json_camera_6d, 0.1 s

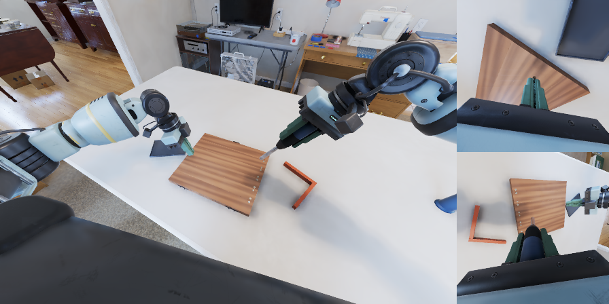R 159 -34 390, -48 46 75, -84 -48 -24, 32. L -145 -2 578, 32 67 67, 7 -72 69, 2. Base. Head 14 50. Camera 1267, 0 -64 -77
{"right": {"position": [0.159, -0.034, 0.390], "rotation": [-0.249, 0.744, -0.620, -0.840, -0.484, -0.245], "gripper": 0.032}, "left": {"position": [-0.145, -0.002, 0.578], "rotation": [-0.943, 0.180, 0.279, 0.066, -0.722, 0.689], "gripper": 0.002}, "base": [0.000, 0.000, 0.000], "head": [0.247, 0.874]}

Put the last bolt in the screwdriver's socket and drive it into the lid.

{"right": {"position": [0.159, -0.035, 0.389], "rotation": [-0.249, 0.745, -0.620, -0.840, -0.485, -0.245], "gripper": 0.000}, "left": {"position": [-0.121, 0.003, 0.569], "rotation": [-0.868, 0.496, 0.031, -0.293, -0.562, 0.773], "gripper": 0.000}, "base": [0.000, 0.000, 0.000], "head": [0.249, 0.874]}
